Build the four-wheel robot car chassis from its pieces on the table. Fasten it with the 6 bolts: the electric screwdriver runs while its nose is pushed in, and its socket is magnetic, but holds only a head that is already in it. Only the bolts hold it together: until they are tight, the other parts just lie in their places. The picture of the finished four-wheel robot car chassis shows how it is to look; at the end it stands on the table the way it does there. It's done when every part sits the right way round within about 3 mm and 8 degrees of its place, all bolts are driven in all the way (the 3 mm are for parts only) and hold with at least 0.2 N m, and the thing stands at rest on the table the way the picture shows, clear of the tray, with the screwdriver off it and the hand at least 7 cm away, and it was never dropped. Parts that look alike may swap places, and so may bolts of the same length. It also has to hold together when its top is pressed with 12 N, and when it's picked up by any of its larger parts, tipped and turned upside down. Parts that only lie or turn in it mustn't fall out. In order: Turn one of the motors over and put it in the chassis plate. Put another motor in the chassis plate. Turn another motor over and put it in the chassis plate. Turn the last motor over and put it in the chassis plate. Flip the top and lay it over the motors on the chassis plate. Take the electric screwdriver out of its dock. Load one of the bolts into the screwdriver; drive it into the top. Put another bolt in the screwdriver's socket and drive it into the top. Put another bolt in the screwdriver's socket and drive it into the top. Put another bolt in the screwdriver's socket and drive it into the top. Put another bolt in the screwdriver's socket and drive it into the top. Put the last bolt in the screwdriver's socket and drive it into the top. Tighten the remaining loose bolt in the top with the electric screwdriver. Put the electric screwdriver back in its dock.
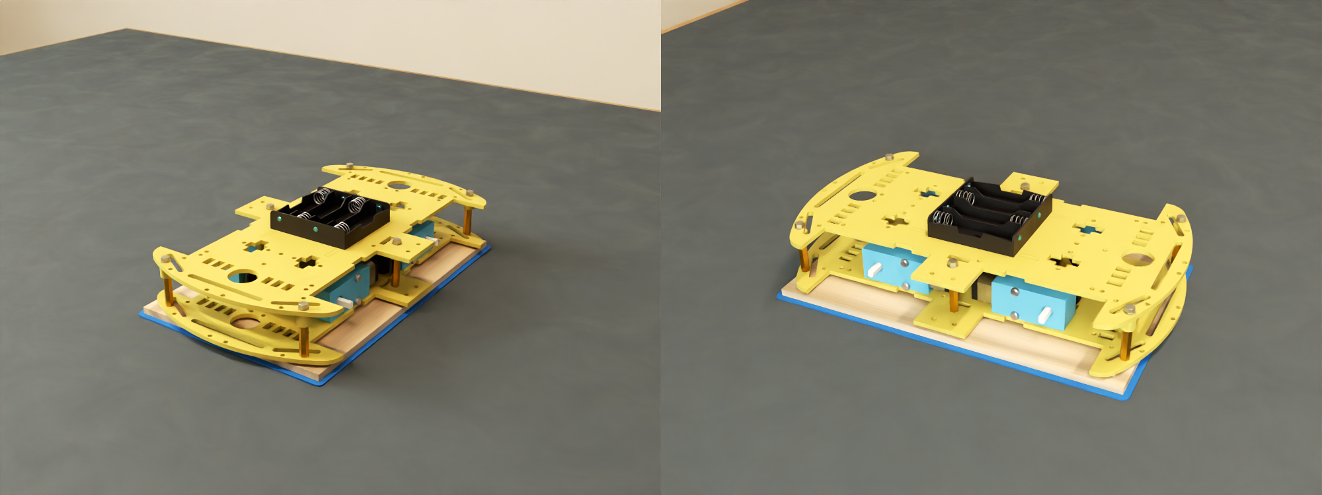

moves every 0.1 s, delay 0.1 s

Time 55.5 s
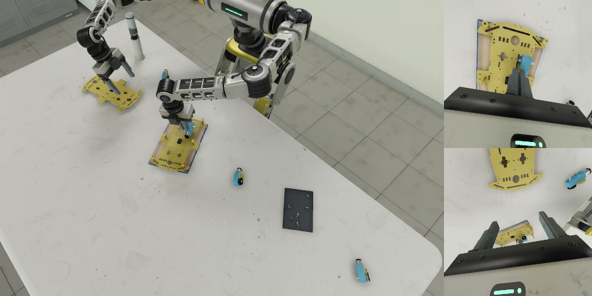C554 R407734496535594493541491591084e402684570 L464754458517598509595486470002e525687447

R494502525496469510500
R492501523497470510500
R492501523497470510500
R492502523496469510500
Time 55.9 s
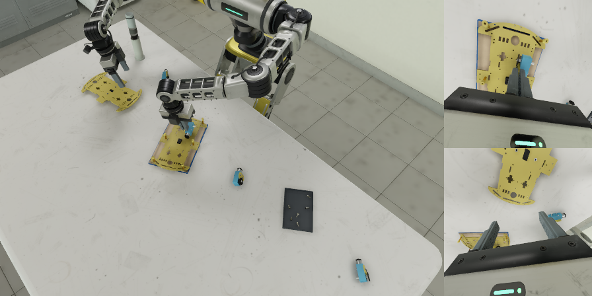C554 R404735507521598501497500600084e402683577 L464755458517598509594486470002e525687447

R493502522496470510500
R494501520497472510500
R495501518497475508500
R496501514498480506500
